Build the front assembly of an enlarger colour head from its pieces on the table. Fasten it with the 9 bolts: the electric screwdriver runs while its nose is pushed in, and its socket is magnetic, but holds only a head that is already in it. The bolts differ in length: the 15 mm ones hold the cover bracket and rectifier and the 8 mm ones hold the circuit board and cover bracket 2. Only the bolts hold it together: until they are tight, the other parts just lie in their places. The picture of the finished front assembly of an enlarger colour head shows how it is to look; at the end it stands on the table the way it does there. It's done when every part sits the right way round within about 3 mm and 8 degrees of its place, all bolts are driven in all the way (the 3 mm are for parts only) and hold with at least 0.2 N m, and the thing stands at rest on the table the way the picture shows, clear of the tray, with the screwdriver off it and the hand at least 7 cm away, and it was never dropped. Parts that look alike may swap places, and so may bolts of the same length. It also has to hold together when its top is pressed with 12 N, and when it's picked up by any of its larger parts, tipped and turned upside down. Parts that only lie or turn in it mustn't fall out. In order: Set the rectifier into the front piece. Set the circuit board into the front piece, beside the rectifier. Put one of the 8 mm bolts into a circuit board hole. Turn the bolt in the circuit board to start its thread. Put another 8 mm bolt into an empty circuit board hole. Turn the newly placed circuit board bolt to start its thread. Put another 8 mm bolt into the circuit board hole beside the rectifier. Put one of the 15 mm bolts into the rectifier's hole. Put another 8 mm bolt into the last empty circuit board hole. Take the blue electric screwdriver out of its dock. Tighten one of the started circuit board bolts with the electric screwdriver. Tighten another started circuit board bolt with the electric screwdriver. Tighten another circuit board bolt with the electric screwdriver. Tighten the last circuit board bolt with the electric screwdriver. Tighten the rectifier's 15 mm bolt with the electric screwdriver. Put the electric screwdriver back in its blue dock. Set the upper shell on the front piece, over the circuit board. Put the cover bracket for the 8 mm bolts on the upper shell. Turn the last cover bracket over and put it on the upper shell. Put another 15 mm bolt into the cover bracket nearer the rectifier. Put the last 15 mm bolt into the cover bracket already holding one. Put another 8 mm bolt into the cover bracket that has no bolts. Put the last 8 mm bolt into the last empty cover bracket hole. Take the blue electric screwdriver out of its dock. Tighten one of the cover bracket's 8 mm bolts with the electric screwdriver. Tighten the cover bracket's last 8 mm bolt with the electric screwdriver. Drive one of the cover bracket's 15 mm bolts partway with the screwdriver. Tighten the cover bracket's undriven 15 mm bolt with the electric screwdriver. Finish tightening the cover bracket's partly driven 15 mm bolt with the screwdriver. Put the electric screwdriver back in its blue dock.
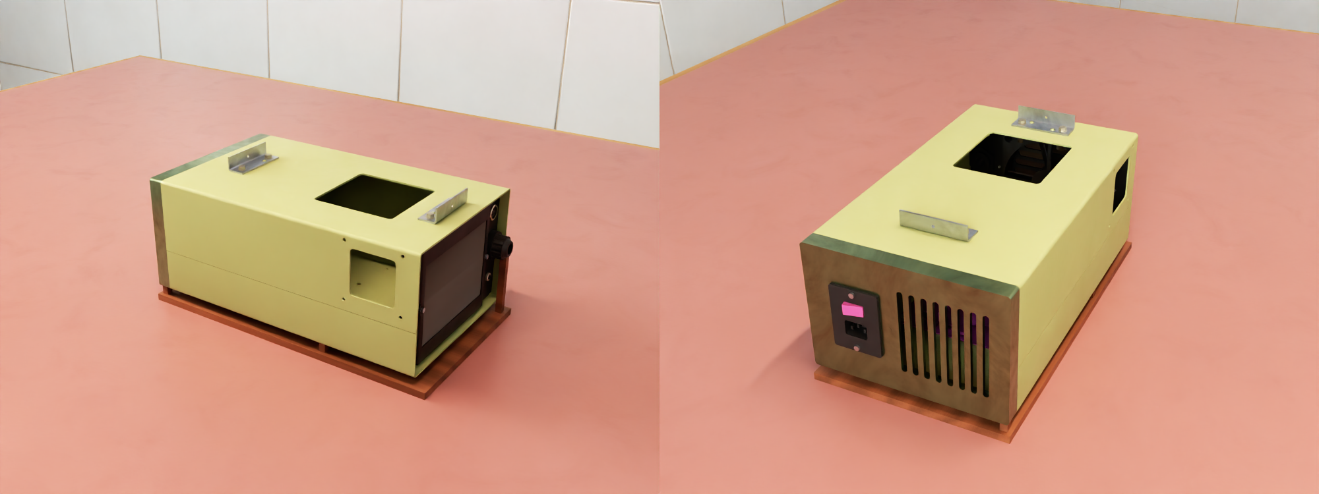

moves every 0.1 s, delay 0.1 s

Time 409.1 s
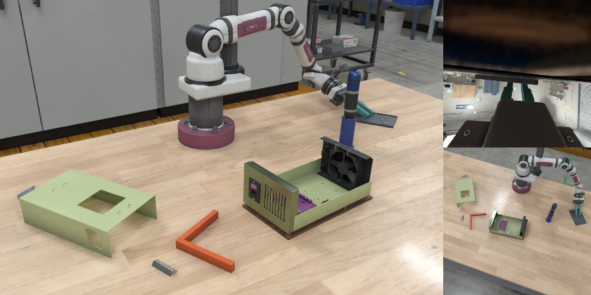C526 R621643602568537436569500573017

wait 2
R500501500
R500500500
hold
R500501501
hold
R499502500500501500483
hold
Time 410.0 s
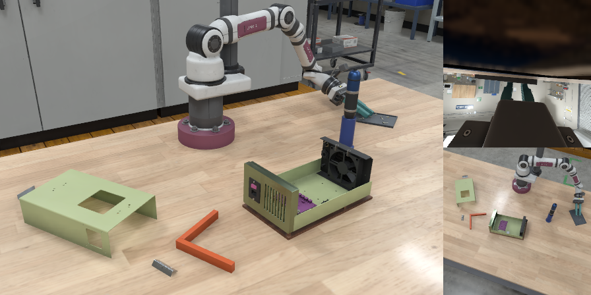C526 R621643603568537436569500572017

hold
hold
R500502500
hold
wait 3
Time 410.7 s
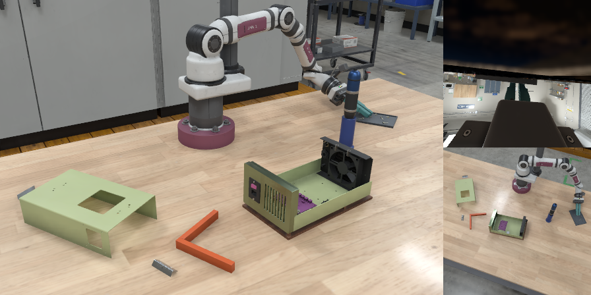C526 R621643602567536435569500572006

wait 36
R500501500
R500495500
R500488498501500500500
R500482493502503496500
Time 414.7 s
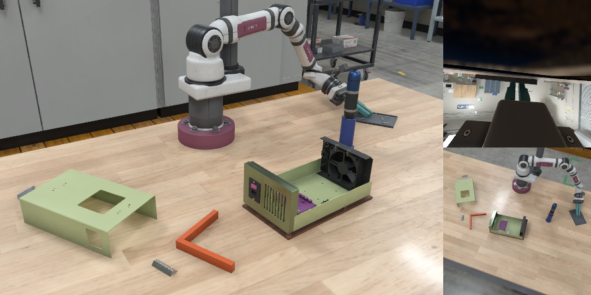C526 R621641602567537436569500572006

R500480487503507493500
R500484480504511489500
R499489476504513487500
R498492475505513486500
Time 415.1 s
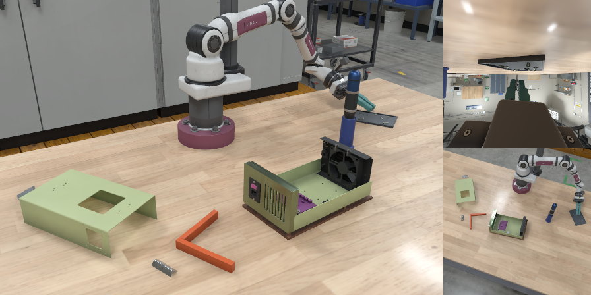C526 R621634596564533431576488564006

R497494475505513486500
R498494474505513486500
R498494474505513486500
R497494475505513486500
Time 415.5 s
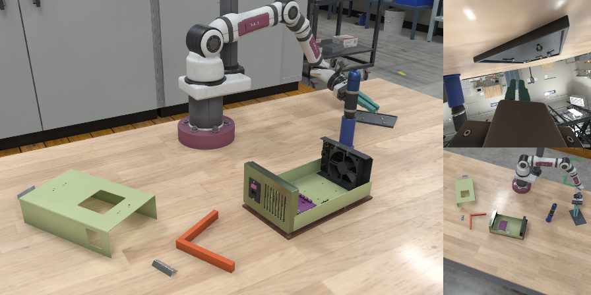C526 R621632586557526422581468548006

R497495475504513486500
R497495475504513486500
R497494475505513486500
R497494475505513486500
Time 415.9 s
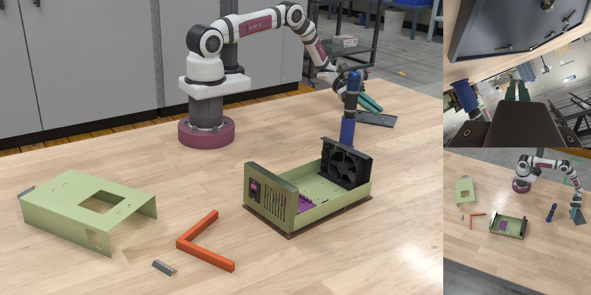C526 R620629575546522414580449530006

R497495475505513486500
R496496475505513486500
R496496475505513486500
R496496475505512486500
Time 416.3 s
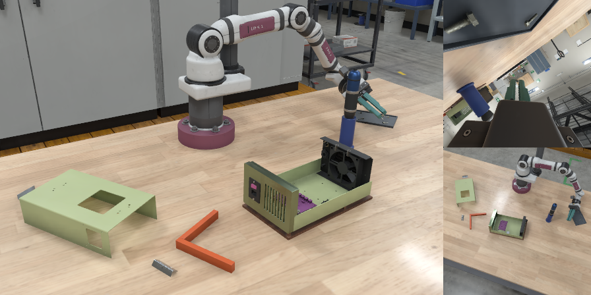C526 R618627565534520408572432512006

R495496475504512486500
R496495475504512486500
R496495475504513486500
R496495475504513485500
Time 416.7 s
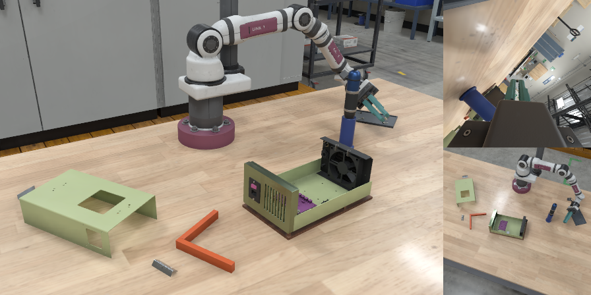C526 R617625555522521405557418495006

R496495477504513486500
R496495477504513486500
R497496477504512486500
R498496477503512485500
